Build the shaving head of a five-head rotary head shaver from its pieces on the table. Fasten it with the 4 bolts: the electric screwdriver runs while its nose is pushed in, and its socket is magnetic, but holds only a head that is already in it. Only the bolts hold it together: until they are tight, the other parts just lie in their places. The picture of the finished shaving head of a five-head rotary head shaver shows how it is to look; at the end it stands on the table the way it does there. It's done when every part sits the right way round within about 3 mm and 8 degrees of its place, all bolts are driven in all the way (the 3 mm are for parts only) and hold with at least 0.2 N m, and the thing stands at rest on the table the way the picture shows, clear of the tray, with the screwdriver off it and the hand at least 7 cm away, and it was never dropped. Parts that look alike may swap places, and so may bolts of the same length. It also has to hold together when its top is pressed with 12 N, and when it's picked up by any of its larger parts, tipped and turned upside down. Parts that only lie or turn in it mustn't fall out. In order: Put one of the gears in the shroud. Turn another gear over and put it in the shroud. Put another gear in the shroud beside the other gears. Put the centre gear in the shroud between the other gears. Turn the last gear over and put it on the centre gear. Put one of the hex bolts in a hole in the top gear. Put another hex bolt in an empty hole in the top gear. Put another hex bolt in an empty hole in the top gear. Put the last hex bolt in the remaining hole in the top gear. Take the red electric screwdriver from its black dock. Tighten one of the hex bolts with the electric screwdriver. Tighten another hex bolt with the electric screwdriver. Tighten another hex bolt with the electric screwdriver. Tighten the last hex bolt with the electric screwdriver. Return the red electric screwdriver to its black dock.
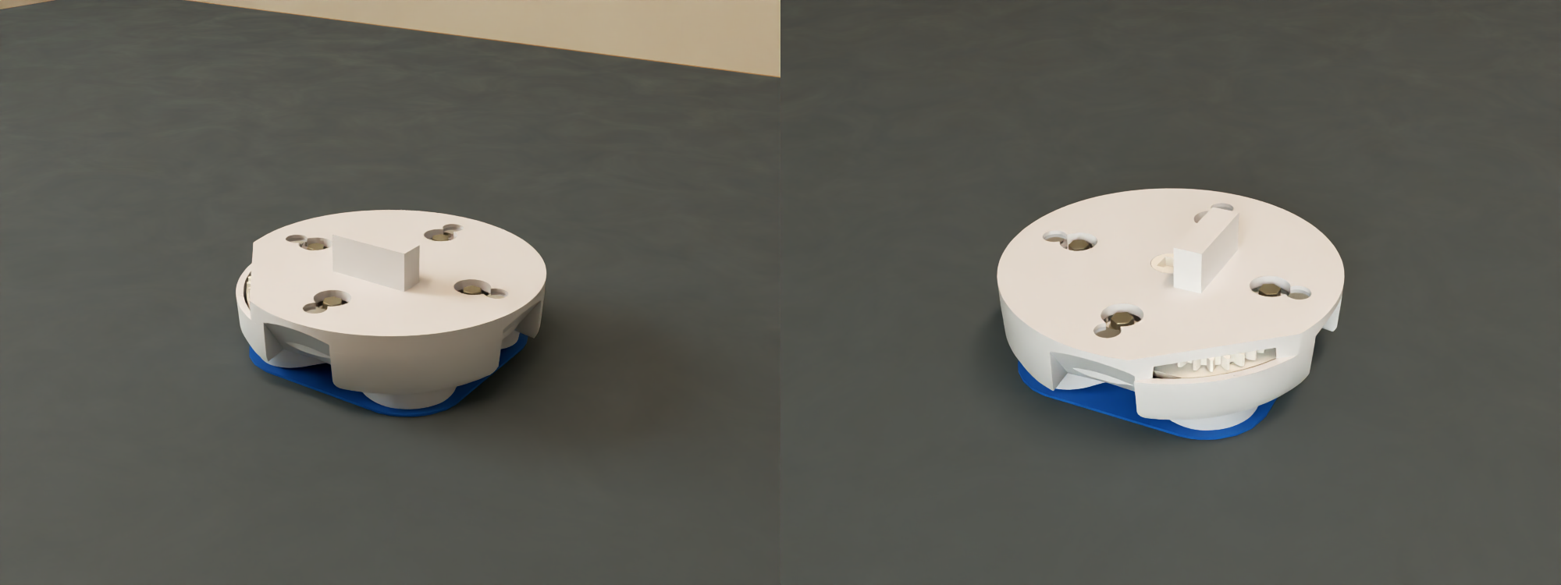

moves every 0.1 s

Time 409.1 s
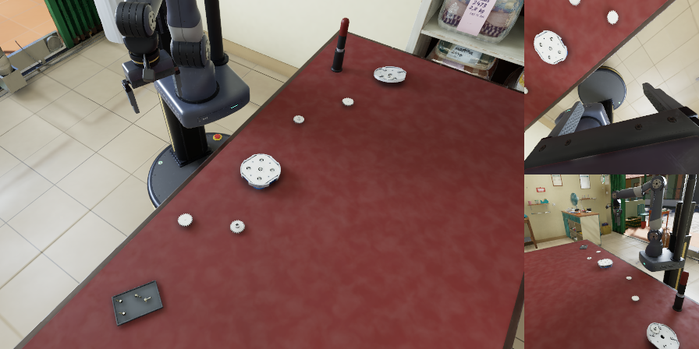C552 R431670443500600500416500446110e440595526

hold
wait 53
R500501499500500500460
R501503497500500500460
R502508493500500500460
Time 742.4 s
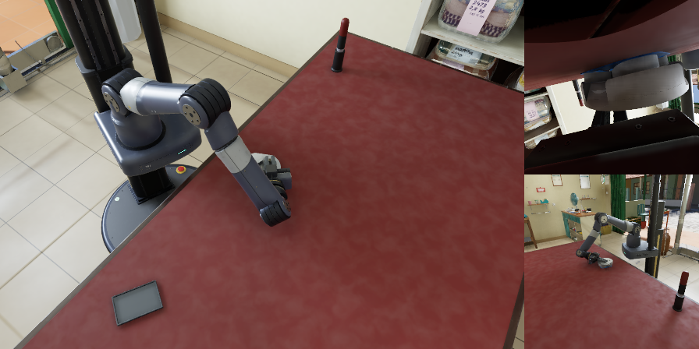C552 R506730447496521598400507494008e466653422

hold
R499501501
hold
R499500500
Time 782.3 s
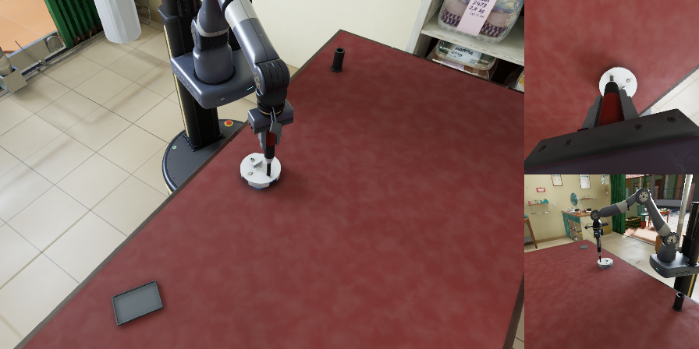C552 R505699432500600501408500461031e475613506

hold
hold
hold
hold
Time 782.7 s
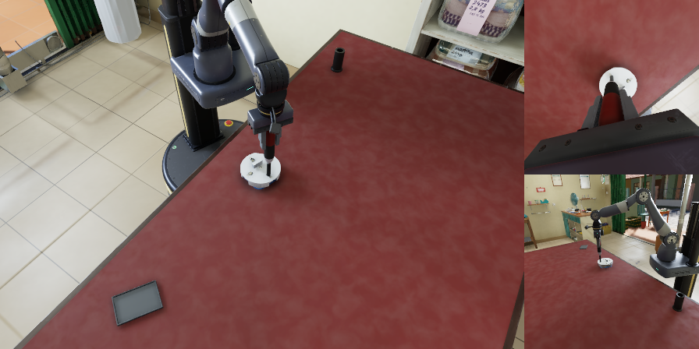C552 R505699432500600501408500461031e475613505

hold
hold
hold
R499503501
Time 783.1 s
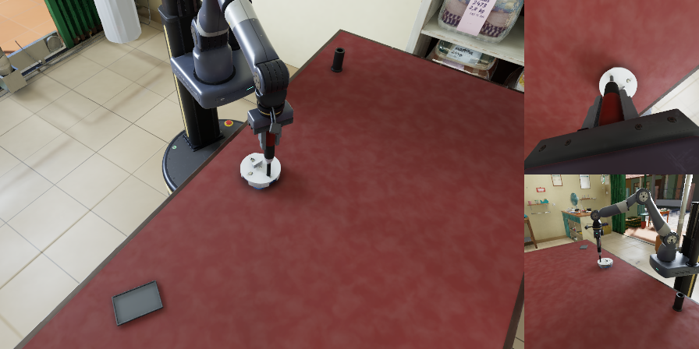C552 R505699432500600501408500461031e475613505

R499504502
hold
hold
hold
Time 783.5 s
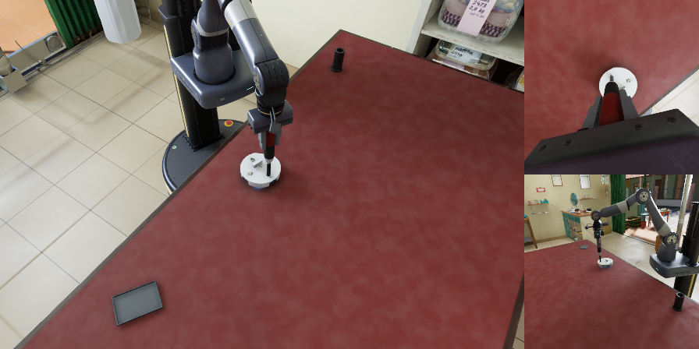C552 R505699432500600500408500461031e475613506

R499504501
hold
R499504501
hold
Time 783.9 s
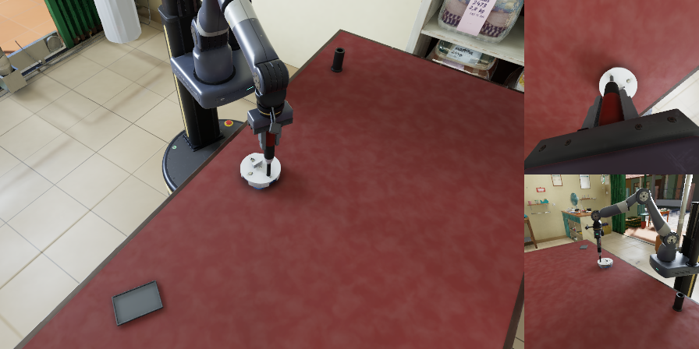C552 R505700432500600500408500461031e475613506

R499504501
hold
R499504501
hold
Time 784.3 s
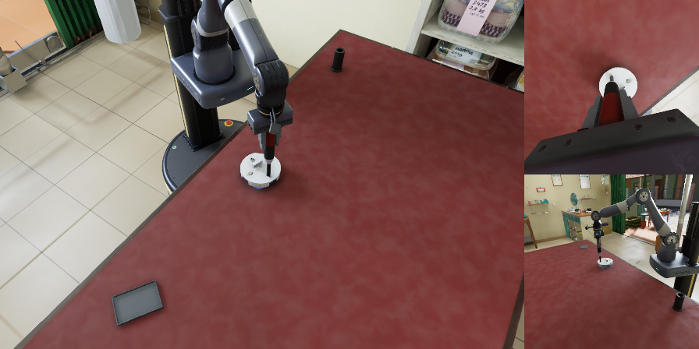C552 R505700432500600500408500461031e475613506

R499504501
hold
R500505501
hold
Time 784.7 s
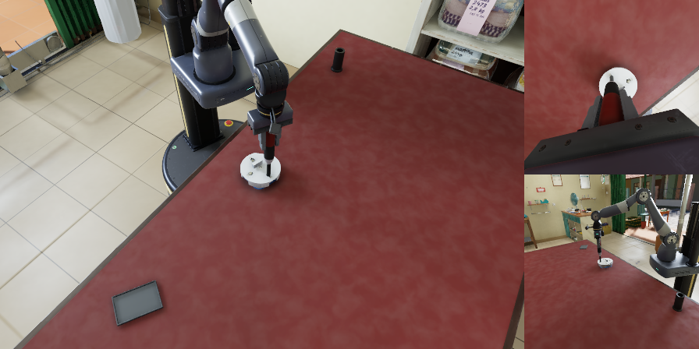C552 R505700432500600500408500461031e475613506

hold
hold
hold
hold
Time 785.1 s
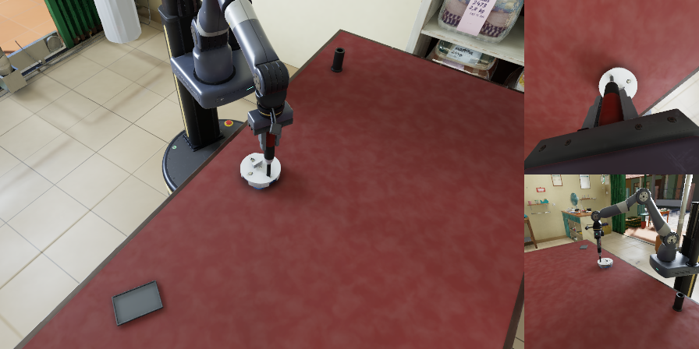C552 R505700432500600500409500459030e475613506

R499504501
hold
hold
R499505501
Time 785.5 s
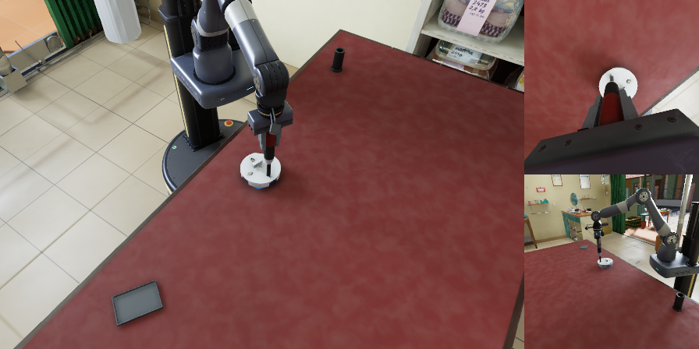C552 R505700432500600500408500460030e475613506

hold
hold
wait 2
R499504501500499500500
R500502501500496500500
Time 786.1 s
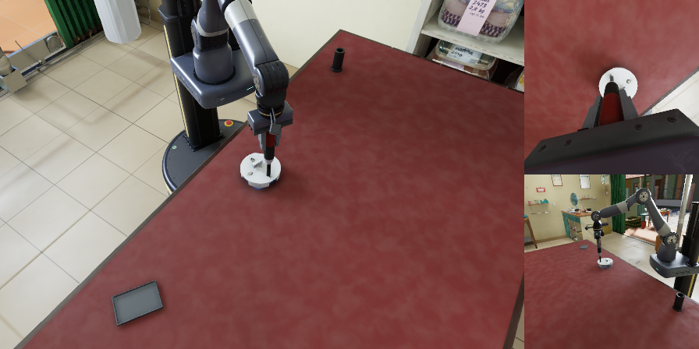C552 R505700432500600500408500460030e475613506

R500498500501495500500
R500493500501497500500
R500491501500498500500
hold
